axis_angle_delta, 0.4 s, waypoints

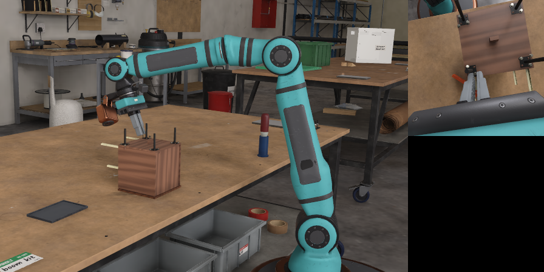R 622 250 175, -40 -3 -92, -9 100 1, 6. Base. Camera -509 1653 555, 52 -83 -21, -84 -54 3

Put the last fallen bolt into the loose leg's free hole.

position: 0.0 0.0 -0.4; gripper: 0.0
base: 0.0 0.0 0.0
